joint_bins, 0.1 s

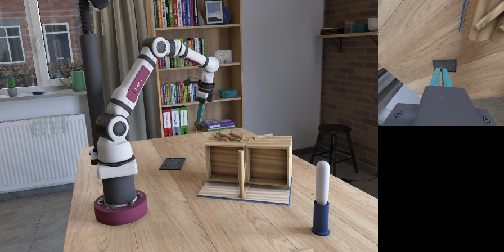R joints -30 34 78 -3 80 34, 368 298 211, -15 28 -95, -59 -80 -15, 6. Camera -18 -1036 523, 24 94 -23, 96 -26 -6

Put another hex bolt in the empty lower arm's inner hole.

140 129 126 133 136 122 0
